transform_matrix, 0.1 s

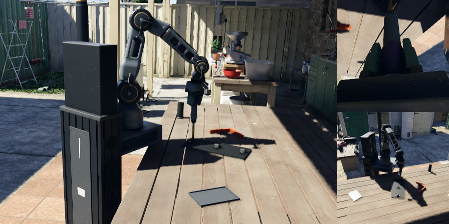R 315 -186 208, 7 20 -98, -95 30 -1, 35. Base. Camera -1045 -1083 571, 77 59 -25, 62 -79 3
matrix: -0.291 -0.954 0.072 0.315 -0.933 0.299 0.199 -0.186 -0.212 -0.010 -0.977 0.208; gripper: 0.035
base: 0.000 0.000 0.000

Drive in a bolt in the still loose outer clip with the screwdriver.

matrix: -0.290 -0.954 0.071 0.316 -0.934 0.299 0.198 -0.186 -0.210 -0.008 -0.978 0.207; gripper: 0.000
